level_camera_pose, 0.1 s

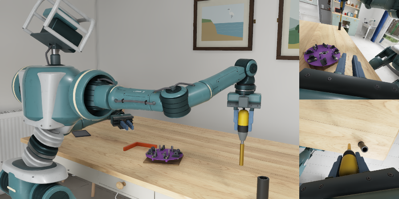R 328 277 1221, 0 100 2, 95 1 -32, 36. L -102 397 1745, 44 22 -87, -89 0 -45, 18. Base. Camera 543, 0 14 99, 100 0 0
R582569555500600502595501468036 L475599686544522413411500455018 B500500500

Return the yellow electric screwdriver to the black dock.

R589568546500600501595500468000 L474599686
